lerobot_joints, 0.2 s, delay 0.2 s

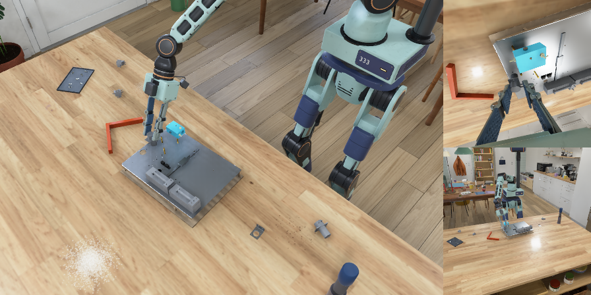R joints 38 68 11 65 26 31 -62, 692 -303 855, 48 14 -87, -10 99 10, 31. Torso joints 431. Base. Camera 1126 473 1765, -45 -47 -75, -72 70 0
{"j1.pos": 38.4, "j2.pos": 68.5, "j3.pos": 10.5, "j4.pos": 64.6, "j5.pos": 26.5, "j6.pos": 30.9, "j7.pos": -61.7, "grip.pos": 22, "t1.pos": 430.7, "forward.pos": 0.0, "left.pos": 0.0, "turn_left.pos": 0.0}

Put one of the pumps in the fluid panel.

{"j1.pos": 35.9, "j2.pos": 66.3, "j3.pos": 9.2, "j4.pos": 70.2, "j5.pos": 25.7, "j6.pos": 22.4, "j7.pos": -61.7, "grip.pos": 13, "t1.pos": 430.6, "forward.pos": 0.1, "left.pos": 0.2, "turn_left.pos": 0.0}
